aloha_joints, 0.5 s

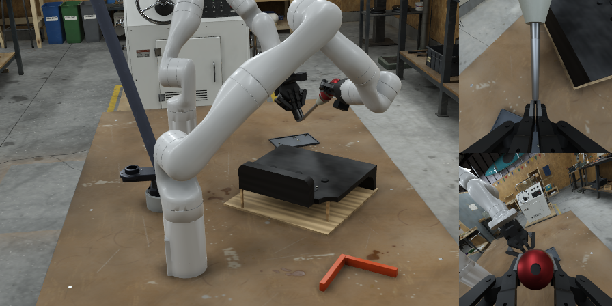R joints 21 53 -6 81 -83 67 -76, 510 193 241, -20 94 -26, 90 7 -43, 37. L joints -69 41 -64 129 18 20 56, 431 317 132, 29 -45 -84, -84 -55 0, 2. Camera 100 -1606 814, 5 92 -38, 100 -7 -4
[-1.199, 0.719, -1.125, 2.244, 0.308, 0.346, 0.969, 0.02, 0.362, 0.928, -0.111, 1.410, -1.457, 1.170, -1.318, 0.44]

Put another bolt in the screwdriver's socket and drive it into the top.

[-1.199, 0.719, -1.125, 2.244, 0.308, 0.346, 0.969, 0.20, 0.363, 0.925, -0.110, 1.415, -1.460, 1.164, -1.313, 0.32]
